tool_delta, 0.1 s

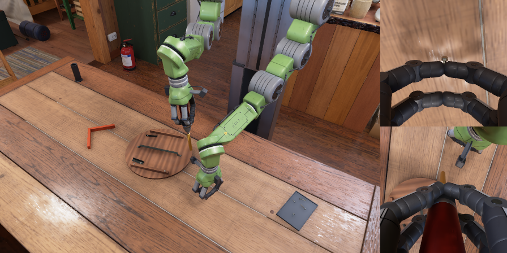R -17 624 712, 13 99 -6, -34 -1 -94, 0, tips 20 -5 145, 18 6 145, -18 8 145, -18 -11 146. L 63 895 602, 0 100 1, 74 -1 67, 0, tips 19 6 130, 18 -7 130, -18 -6 129, -18 5 130. Base. Camera 1710, 0 68 74, 100 0 0

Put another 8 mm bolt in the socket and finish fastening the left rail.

R503501499500500500500t498509496i500487494m500487493r500514493 L498501500500500500500t500497499i500509493m500506497r500494497 B500500500
